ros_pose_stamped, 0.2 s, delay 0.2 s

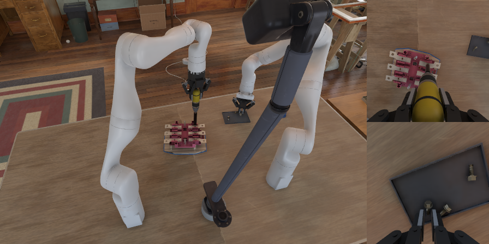R 518 -358 36, 0 0 -100, 51 86 0, 11. L 429 -44 283, 1 -1 -100, 0 -100 1, 35. Camera -408 223 989, 68 -17 -71, -25 -97 -1
right_pose: {position: {x: 0.5177, y: -0.3581, z: 0.0361}, orientation: {x: -0.264, y: -0.965, z: 0.000, w: 0.001}}
right_gripper: {position: 0.0110}
left_pose: {position: {x: 0.4286, y: -0.0441, z: 0.2827}, orientation: {x: 1.000, y: 0.000, z: 0.003, w: 0.003}}
left_gripper: {position: 0.0352}

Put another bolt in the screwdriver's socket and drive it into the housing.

right_pose: {position: {x: 0.5170, y: -0.3571, z: 0.0283}, orientation: {x: -0.264, y: -0.965, z: 0.000, w: 0.000}}
left_pose: {position: {x: 0.4282, y: -0.0438, z: 0.2758}, orientation: {x: 1.000, y: 0.000, z: 0.002, w: 0.002}}
left_gripper: {position: 0.0000}
